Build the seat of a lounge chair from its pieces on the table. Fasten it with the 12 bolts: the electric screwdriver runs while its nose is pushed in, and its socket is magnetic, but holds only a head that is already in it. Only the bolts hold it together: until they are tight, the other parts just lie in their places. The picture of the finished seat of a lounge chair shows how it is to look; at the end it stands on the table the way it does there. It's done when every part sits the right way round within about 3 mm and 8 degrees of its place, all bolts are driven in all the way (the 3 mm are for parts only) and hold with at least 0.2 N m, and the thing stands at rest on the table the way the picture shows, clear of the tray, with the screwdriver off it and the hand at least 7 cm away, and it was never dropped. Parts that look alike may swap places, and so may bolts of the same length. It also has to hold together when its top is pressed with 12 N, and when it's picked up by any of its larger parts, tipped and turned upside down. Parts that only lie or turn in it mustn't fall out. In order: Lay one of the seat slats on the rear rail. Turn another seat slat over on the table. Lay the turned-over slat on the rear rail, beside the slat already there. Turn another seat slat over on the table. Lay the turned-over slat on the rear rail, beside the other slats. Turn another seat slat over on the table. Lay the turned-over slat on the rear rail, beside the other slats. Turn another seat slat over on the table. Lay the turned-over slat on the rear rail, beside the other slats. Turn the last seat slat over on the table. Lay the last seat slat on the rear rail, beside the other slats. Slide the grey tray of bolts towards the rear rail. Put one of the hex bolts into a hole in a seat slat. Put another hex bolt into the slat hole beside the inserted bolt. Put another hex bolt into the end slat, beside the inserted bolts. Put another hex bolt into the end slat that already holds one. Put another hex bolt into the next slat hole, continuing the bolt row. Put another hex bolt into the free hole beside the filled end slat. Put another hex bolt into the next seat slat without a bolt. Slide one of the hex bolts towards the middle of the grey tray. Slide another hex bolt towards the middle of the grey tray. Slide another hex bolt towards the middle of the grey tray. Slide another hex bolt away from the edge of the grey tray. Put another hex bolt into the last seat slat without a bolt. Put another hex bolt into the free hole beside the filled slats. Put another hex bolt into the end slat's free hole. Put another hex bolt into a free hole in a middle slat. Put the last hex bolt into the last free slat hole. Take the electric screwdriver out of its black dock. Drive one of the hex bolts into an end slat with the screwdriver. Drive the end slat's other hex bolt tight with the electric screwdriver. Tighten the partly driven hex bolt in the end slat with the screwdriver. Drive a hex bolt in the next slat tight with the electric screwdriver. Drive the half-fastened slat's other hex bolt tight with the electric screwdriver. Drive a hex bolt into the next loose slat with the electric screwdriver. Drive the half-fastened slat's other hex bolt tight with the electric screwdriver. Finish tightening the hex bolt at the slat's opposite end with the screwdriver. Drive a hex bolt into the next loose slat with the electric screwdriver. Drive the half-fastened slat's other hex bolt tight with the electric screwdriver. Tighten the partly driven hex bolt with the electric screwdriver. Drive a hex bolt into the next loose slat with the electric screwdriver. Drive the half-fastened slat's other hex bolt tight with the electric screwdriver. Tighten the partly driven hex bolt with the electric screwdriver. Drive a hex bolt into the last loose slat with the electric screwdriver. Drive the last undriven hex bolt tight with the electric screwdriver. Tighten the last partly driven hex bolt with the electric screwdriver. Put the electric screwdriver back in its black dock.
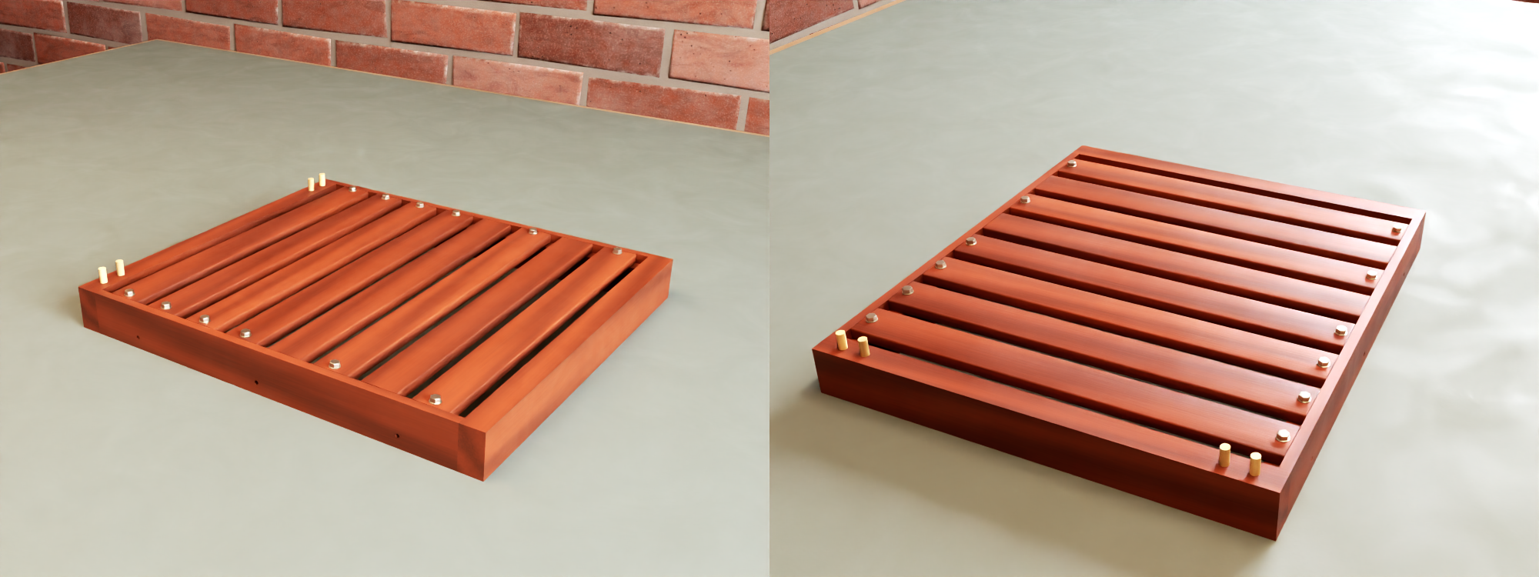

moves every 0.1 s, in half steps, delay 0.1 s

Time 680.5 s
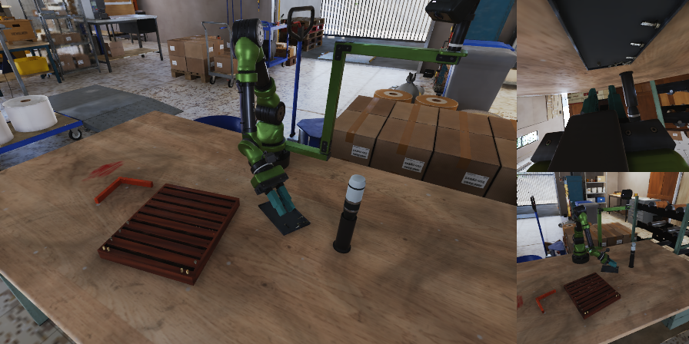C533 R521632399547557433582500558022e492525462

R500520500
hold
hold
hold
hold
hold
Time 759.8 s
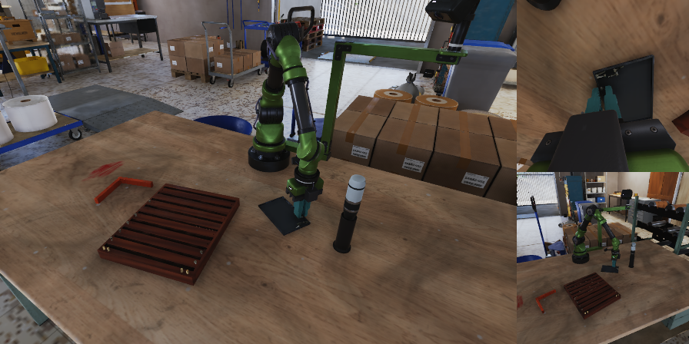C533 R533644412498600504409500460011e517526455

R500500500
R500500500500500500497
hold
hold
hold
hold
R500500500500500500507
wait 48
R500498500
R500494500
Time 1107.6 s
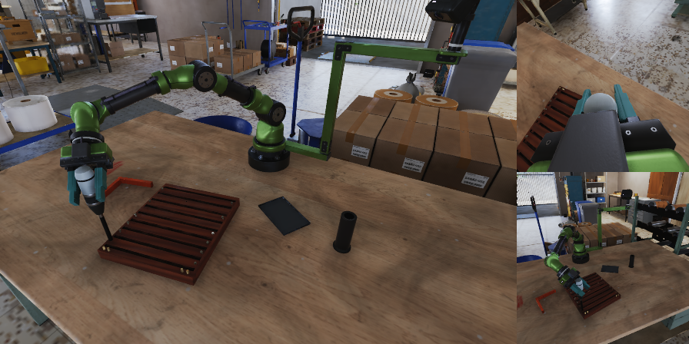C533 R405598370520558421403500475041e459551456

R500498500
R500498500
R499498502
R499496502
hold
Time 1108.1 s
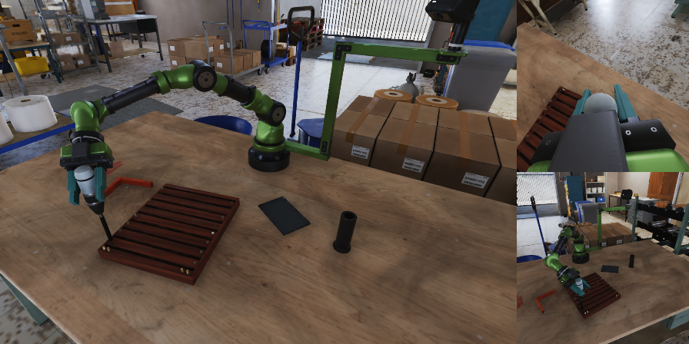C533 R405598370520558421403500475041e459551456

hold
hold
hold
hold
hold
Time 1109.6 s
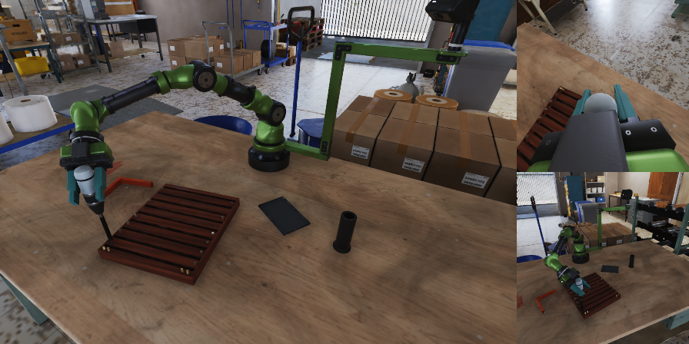C533 R405598370520558421403500475041e459551456

R500510500
hold
R500510500
R499510502
R499510502
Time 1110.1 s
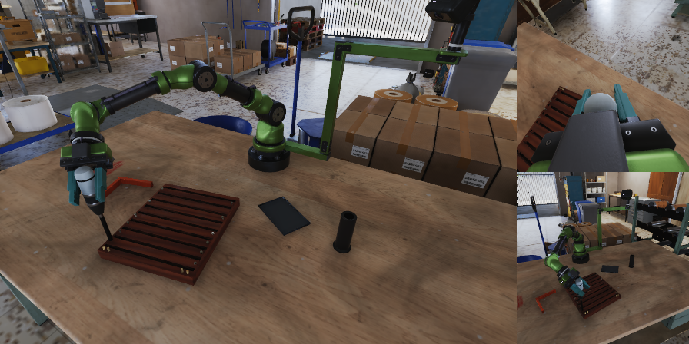C533 R405598370520558421403500475041e459551456

R500510500
hold
hold
hold
R500510500
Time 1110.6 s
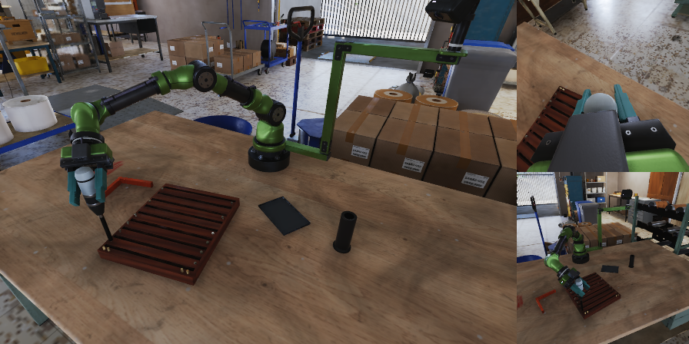C533 R405599370520558421403500475041e459551456

hold
R500510500
R500512500
hold
hold
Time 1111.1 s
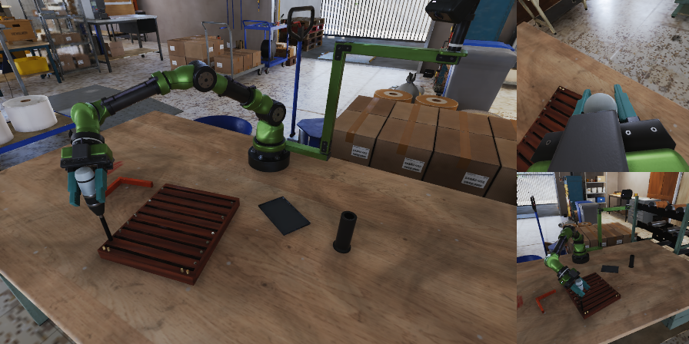C533 R405599370520559421403500475041e459551456

hold
R500510500
hold
R501512498
hold
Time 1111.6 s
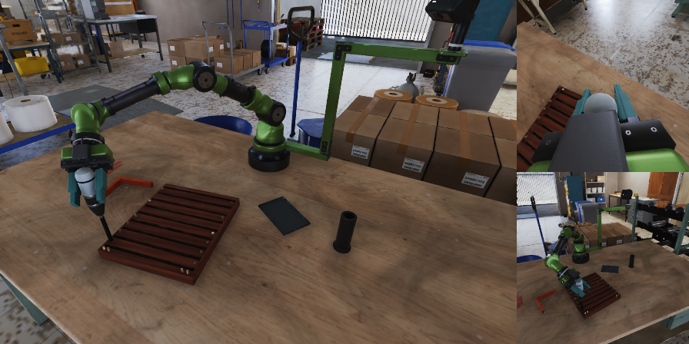C533 R405599370520559421403500475041e459551456

hold
hold
hold
hold
hold
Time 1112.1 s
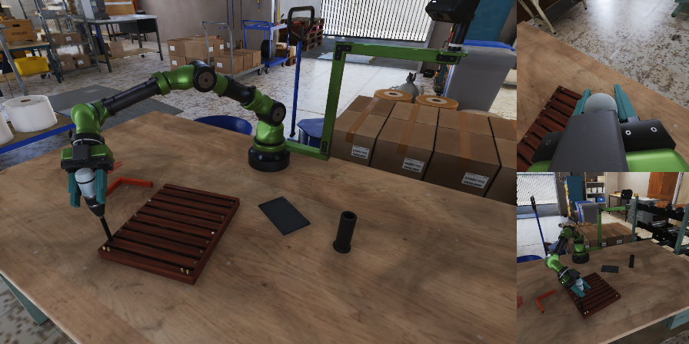C533 R406599370520559422403500475041e459551456

hold
hold
hold
hold
hold
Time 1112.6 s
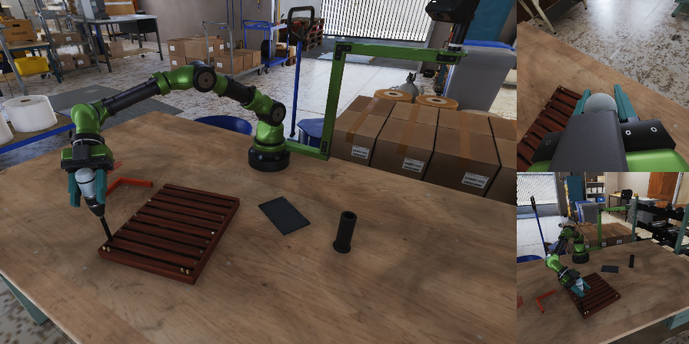C533 R406600370520559422403500475041e459551456

hold
hold
hold
hold
hold
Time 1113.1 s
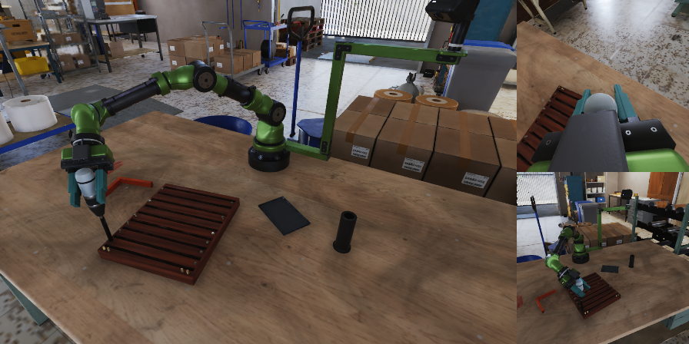C533 R406600370520559422403500475041e459551456

hold
R500508500
R500506500
R502502501
R502500501
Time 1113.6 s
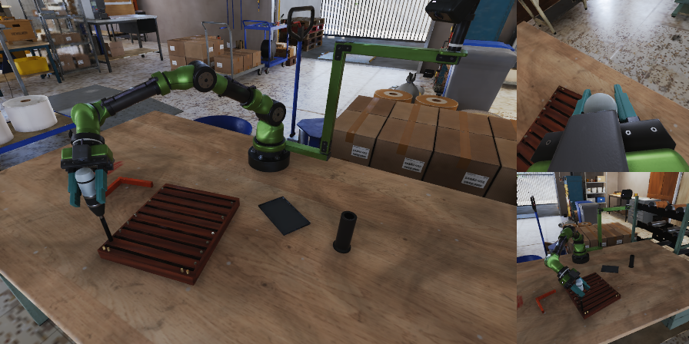C533 R405599370520559422403500475041e459551456

R503500499501500503500
R510502498502500508500
R520504497503500515500
R531506494506500523500
R539508491507500529500
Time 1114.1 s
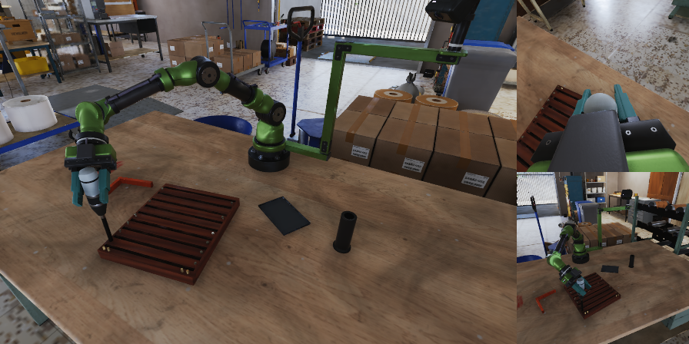C533 R408599370516561422403494475041e462547456

R540510492507500529500
R540508494507500529500
R535508494506500526500
R526504494508500520500
R515496497
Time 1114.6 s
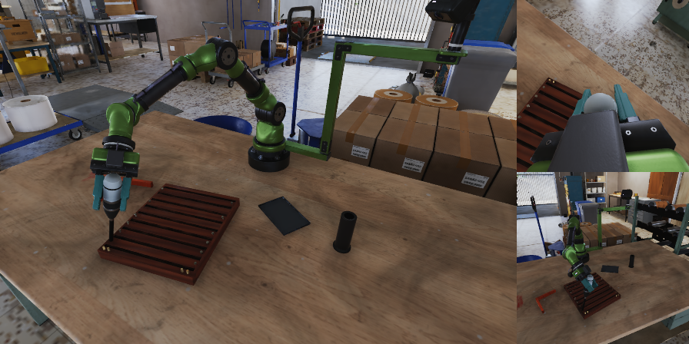C533 R418602368498567426408469475041e475535457

R513488498501498503500
R521486495499498497500
R541484488498500492500
R560486482497500485500
R574488476496500482500
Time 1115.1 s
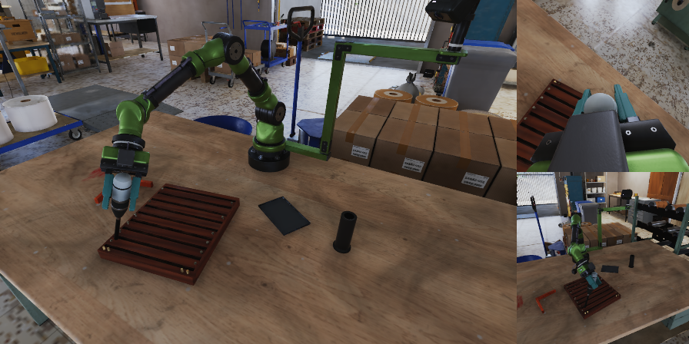C533 R425600366497568426409468474041e479532458

R580484473495500479500e530488498
R581482471495500479500
R578486469495500479500
R578490469495500479500
R576488473497500480500
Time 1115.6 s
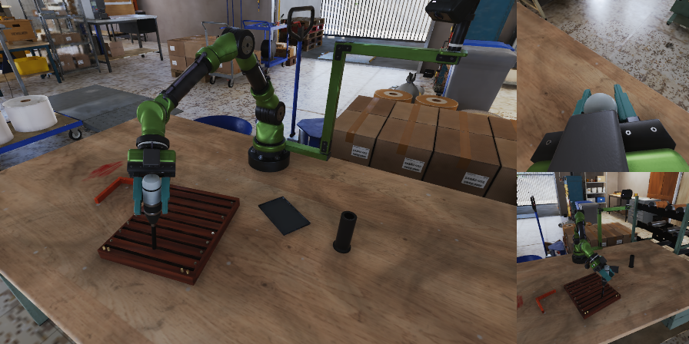C533 R447596358510563423404486475041e486529457

R572486475497500480500
R553490481497500485500
R533492488498500492500
R516494495
hold
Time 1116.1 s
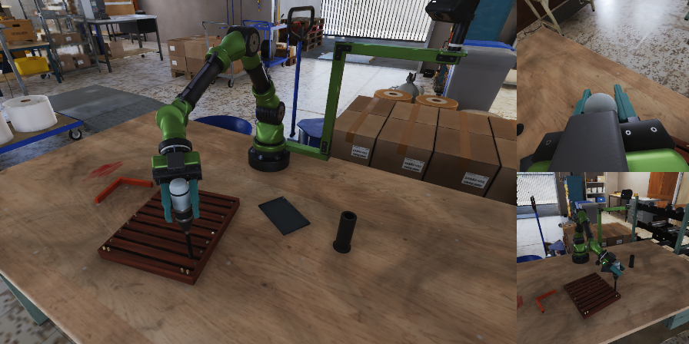C533 R463594352519559421403500476041e490528457

hold
R499500502
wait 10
R500498500501500498500
hold
hold
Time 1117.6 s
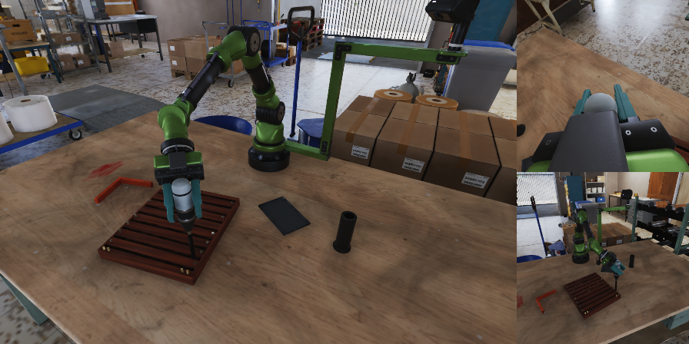C533 R464594352520559421403500476041e490528457

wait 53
R500502500
R502510501
R502514501
R502514501
R500510500
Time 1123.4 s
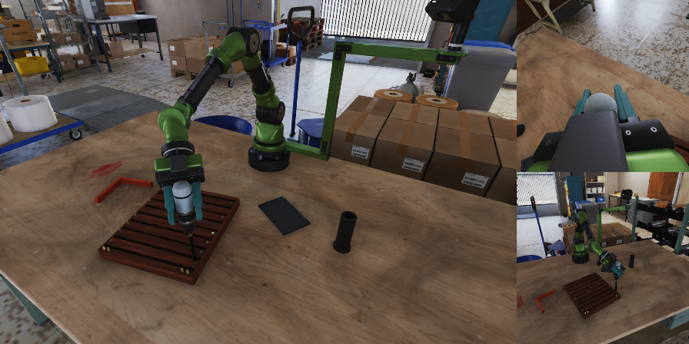C533 R464596352520559421403500476041e489528457

hold
R500498500
R500498500
hold
R500500500
hold
R500500500
R498500499
hold
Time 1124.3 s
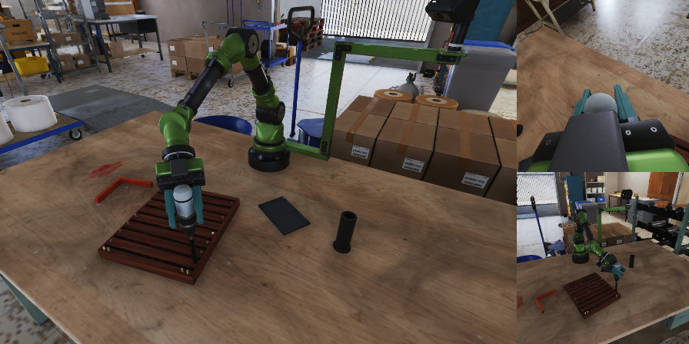C533 R464598352520559421403501476041e489529456

hold
R499498502
hold
R499500502
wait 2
R502500501
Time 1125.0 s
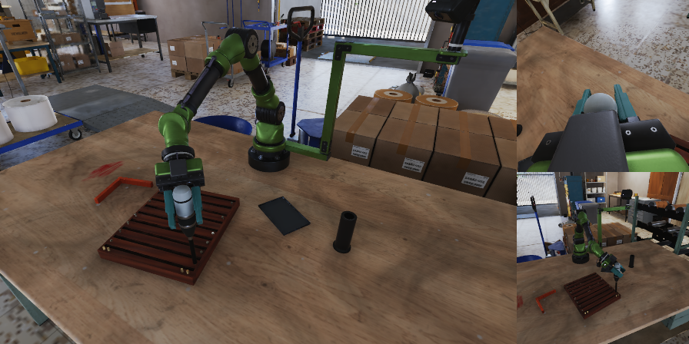C533 R464598352520559421403501476041e489529456

hold
R502502501
hold
R502504501
hold
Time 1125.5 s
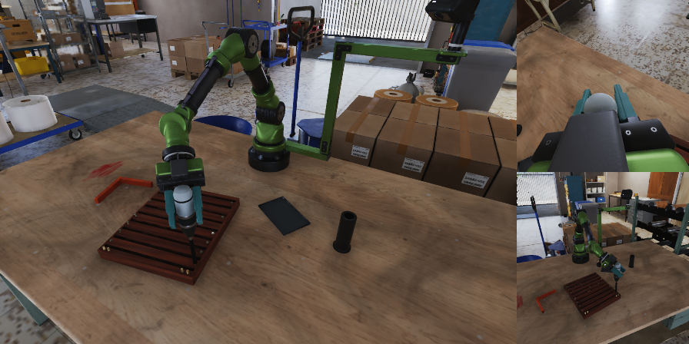C533 R464598352520559421403500476041e489529456

hold
hold
hold
hold
hold
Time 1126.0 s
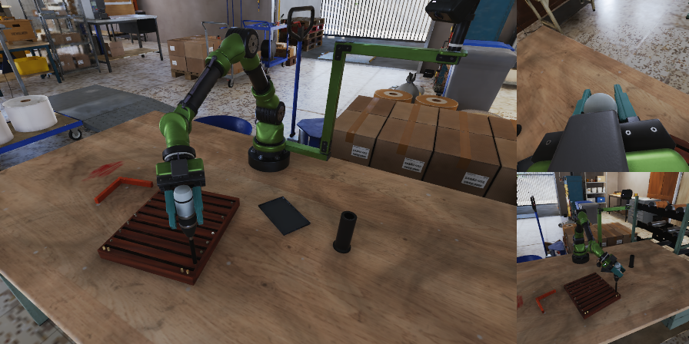C533 R464598352520559421403500476041e489529456

hold
hold
hold
hold
hold
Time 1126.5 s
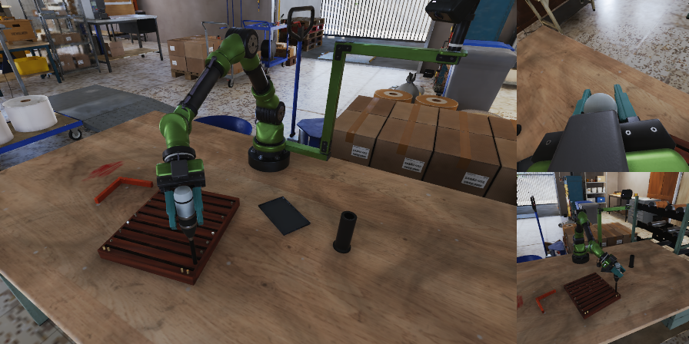C533 R464598352520559421403500476041e489529456

hold
hold
hold
hold
R500506500
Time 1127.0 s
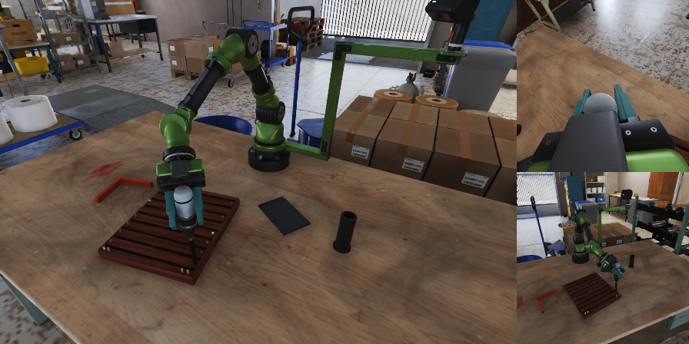C533 R464598352520559421403500476041e489529456

R501512498
R501516498
R502516501
hold
hold
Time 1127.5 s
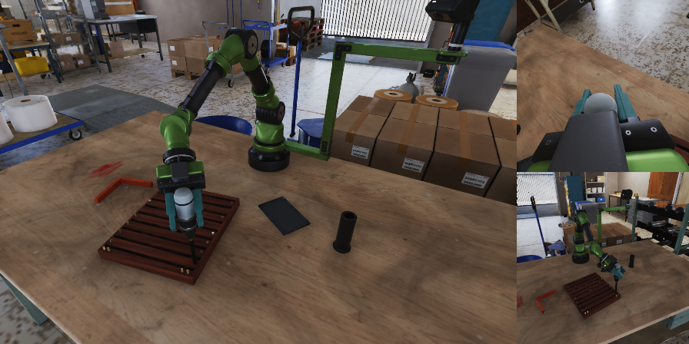C533 R464599351520559422403500476041e489529456

R500514500
hold
hold
R503516499
hold
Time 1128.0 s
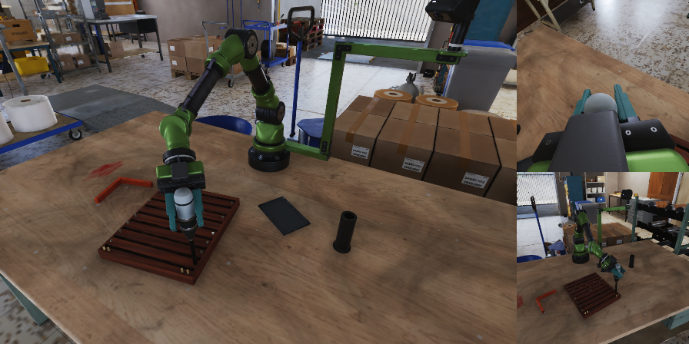C533 R464600352520559421403500476041e488529456

hold
R500516500
hold
hold
hold
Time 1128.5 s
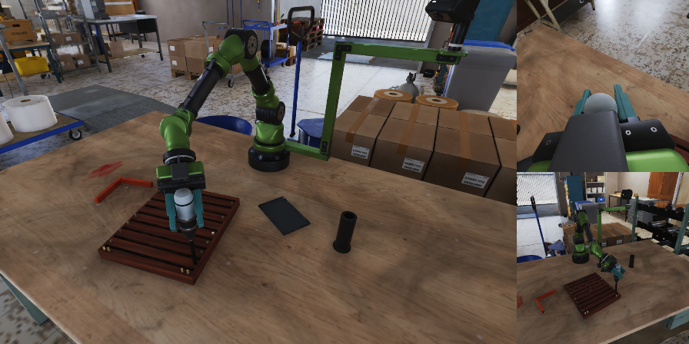C533 R464600351520559422403500476041e488529456

hold
hold
hold
R502516501500500500500
hold
